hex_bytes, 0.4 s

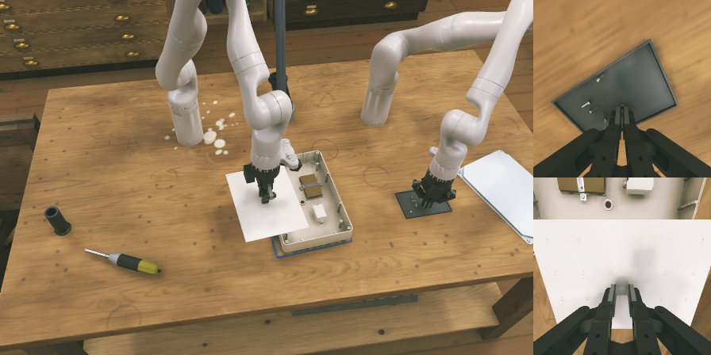R -9 981 706, -4 100 -1, 28 0 -96, 17. L 485 1102 762, -1 100 -3, 94 0 -34, 2. Camera 1131, 0 79 61, 100 0 0

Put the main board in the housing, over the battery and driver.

C306F08327FA846860FFF800800800800800800FFF
